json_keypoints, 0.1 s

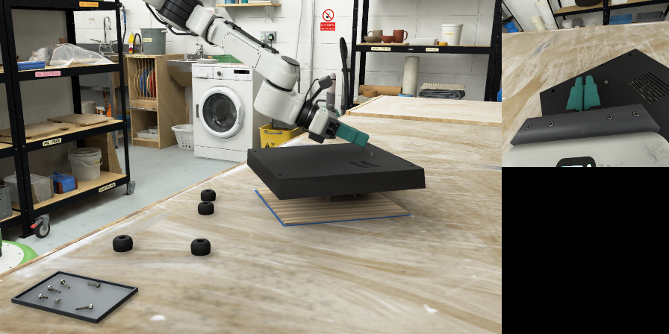R 949 332 132, 87 31 -39, 33 -94 0, 6. Base. Camera 1252 -825 375, -44 86 -26, 89 45 0
{"arm": {"points": [845.3, 295.1, 179.1, 944.9, 344.3, 131.8, 953.6, 319.6, 131.8]}, "base": [0.0, 0.0, 0.000]}

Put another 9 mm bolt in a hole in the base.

{"arm": {"points": [844.7, 296.7, 174.5, 945.3, 343.0, 127.2, 952.0, 324.2, 127.2]}}
